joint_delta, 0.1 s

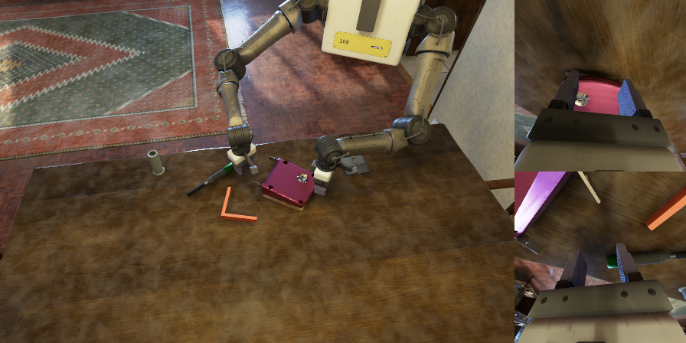R joints 58 40 -73 76 -107 85 -26, 568 -290 82, -10 3 -99, 86 -51 -10, 50. L joints 49 6 -56 74 41 -101 -44, 558 16 99, 1 4 -100, 100 -9 1, 64. Torso joints 615. Base. Camera 1345 87 1095, -59 -24 -77, -37 93 -1

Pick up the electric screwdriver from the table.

R507502491482507490359500
